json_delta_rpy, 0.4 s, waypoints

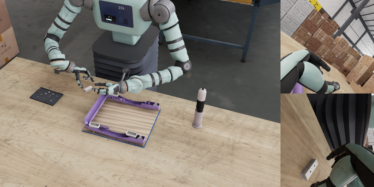R 335 -80 42, 21 54 -81, -93 37 0, 42, tips 13 2 104, 13 76 106, 6 36 62. L 456 45 144, 18 -98 3, -98 -18 -12, 18, tips 13 -18 105, 13 -60 106, 5 -36 63. Base. Camera 1512 696 1132, -71 -28 -64, -37 93 1

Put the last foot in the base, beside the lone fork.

{"right": {"position": {"x": 1.5, "y": 0.7, "z": -31.9}, "rotation": {"roll": 0.2, "pitch": -0.2, "yaw": -1.7}, "thumb": {"thumb_x": 0.1, "thumb_y": -0.2, "thumb_z": 0.0}, "index": {"index_x": 0.0, "index_y": 0.2, "index_z": 0.0}, "middle": {"middle_x": 0.0, "middle_y": 0.1, "middle_z": -0.6}}, "left": {"position": {"x": 0.0, "y": -0.1, "z": 0.0}, "thumb": {"thumb_x": 0.1, "thumb_y": 0.1, "thumb_z": 0.0}, "index": {"index_x": -0.1, "index_y": -0.1, "index_z": 0.0}, "middle": {"middle_x": -0.2, "middle_y": -0.2, "middle_z": -0.8}}}
